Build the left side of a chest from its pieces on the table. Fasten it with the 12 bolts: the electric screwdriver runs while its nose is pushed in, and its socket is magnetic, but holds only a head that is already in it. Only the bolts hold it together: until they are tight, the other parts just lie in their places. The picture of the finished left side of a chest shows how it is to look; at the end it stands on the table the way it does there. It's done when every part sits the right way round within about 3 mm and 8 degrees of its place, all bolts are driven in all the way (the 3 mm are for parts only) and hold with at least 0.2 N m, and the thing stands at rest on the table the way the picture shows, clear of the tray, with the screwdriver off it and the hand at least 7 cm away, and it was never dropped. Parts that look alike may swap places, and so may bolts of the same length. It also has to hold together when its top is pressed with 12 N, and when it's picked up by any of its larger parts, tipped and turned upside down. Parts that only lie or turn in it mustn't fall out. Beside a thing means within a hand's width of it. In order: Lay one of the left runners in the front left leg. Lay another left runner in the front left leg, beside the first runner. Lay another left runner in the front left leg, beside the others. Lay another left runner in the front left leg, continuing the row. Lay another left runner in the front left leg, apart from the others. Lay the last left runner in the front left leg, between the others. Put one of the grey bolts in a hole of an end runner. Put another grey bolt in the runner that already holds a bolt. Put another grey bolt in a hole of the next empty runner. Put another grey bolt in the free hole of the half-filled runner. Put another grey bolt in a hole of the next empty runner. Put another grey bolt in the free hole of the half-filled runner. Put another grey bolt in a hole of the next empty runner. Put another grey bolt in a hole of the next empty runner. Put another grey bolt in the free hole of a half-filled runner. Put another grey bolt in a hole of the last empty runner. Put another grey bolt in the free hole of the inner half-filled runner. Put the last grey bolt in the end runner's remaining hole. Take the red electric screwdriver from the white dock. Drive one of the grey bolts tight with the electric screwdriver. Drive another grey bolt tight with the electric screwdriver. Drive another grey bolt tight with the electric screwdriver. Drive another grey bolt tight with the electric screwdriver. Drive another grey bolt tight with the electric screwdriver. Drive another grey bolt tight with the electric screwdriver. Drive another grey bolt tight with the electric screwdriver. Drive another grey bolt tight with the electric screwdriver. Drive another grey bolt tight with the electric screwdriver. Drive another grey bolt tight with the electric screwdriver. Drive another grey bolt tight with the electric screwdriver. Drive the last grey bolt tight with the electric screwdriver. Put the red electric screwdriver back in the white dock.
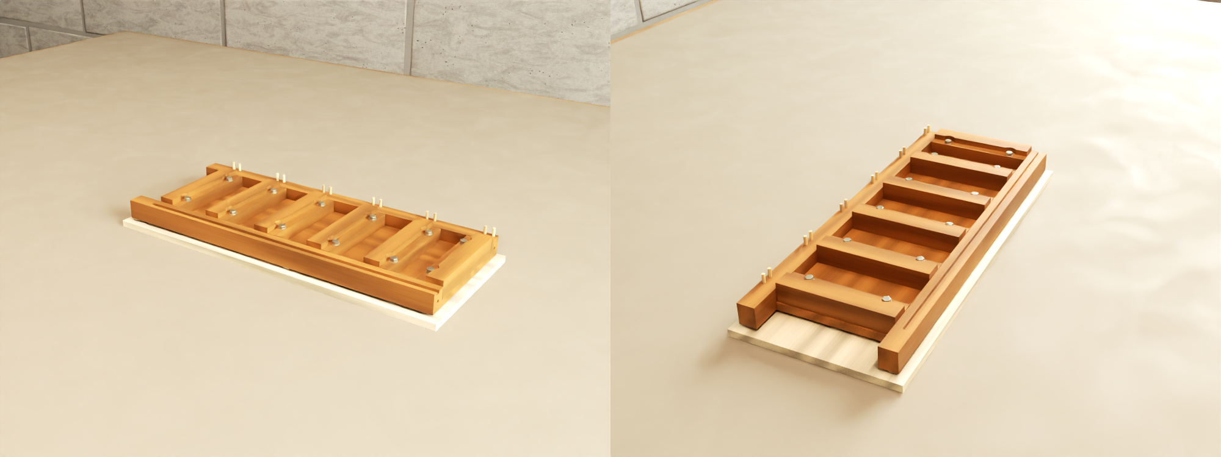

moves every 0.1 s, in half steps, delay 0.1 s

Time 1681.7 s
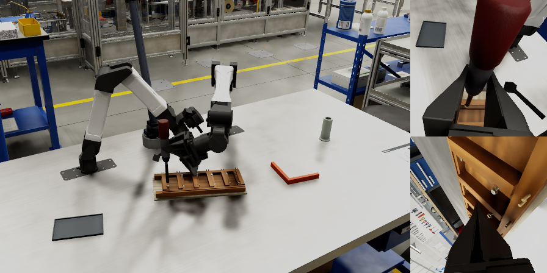C528 R495713557551562441470577556000 L471675544409542500496490599029

hold
hold
hold
hold
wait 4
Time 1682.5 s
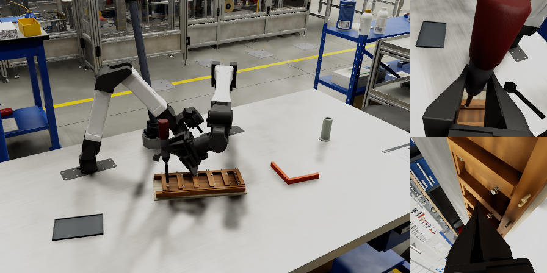C528 R495713557551562441470577556000 L471675544409542500496490599029

hold
hold
hold
hold
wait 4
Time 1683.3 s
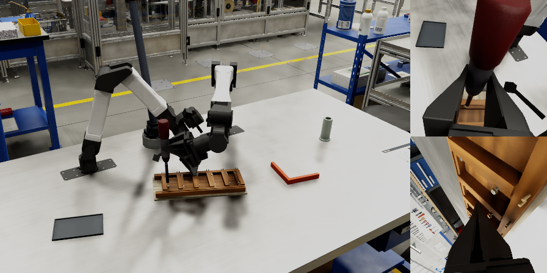C528 R495713557551562441470577556000 L471675544409542500496490599029

hold
hold
hold
hold
hold
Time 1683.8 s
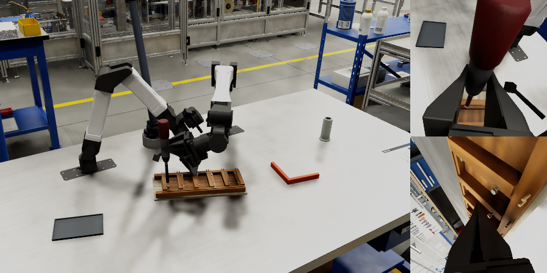C528 R495713557551562441470577556000 L471675544409542500496490599029

hold
L496464500493502512500
L499462497494502515500
L497462496493502517500
L501464494492502518500
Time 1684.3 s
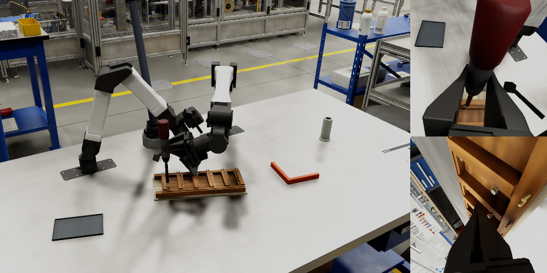C528 R495713557551562441470577556000 L472676543409541501496489599029

L505468491490502517500
L506472490
L505474491
L503476495492500514500
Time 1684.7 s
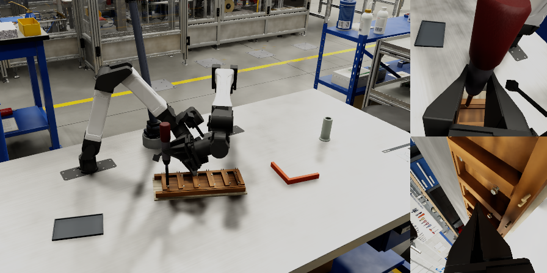C528 R495713557551562441470577556000 L473678542408539501497489599029

L502476497493500512500
L502474497
L504472497
hold
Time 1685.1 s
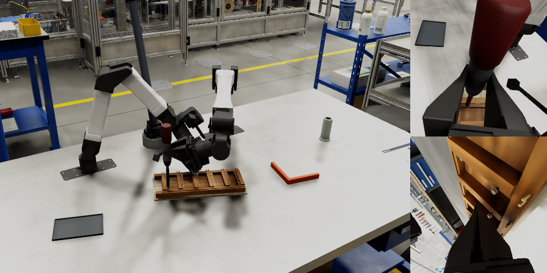C528 R495713557551562441470577556000 L474678542408538501497489599029

L506468497
L509468496
L509468496
L511466497
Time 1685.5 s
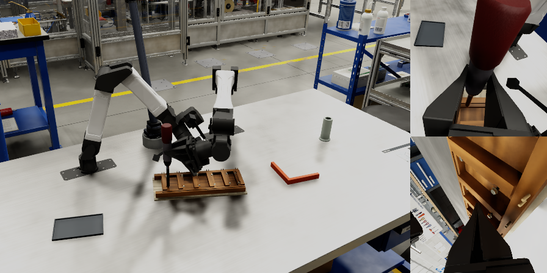C528 R495713557551562441470577556000 L474678542407538502498490599029

L510466499
L506466501493498508500
L503468502
L502468501494498506500
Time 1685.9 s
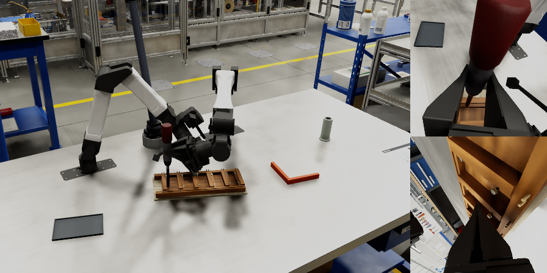C528 R495713557551562441470577556000 L474678543407538501498491600029

L498468499
L497468501
L497468501494500506500
L495468502
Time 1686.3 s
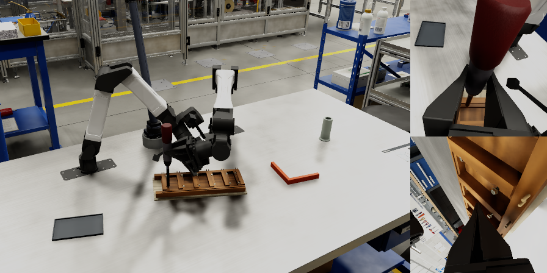C528 R495713557551562441470577556000 L473678543407538501497490599029

L490468501
L490472501494500506500
L488474500494500506500
L487478502495502504500
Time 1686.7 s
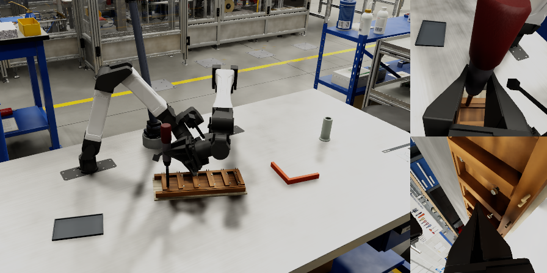C528 R495713557551562441470577556000 L473678543408539501496490599029

L486480504
L486480504493502505500
L486482504
hold
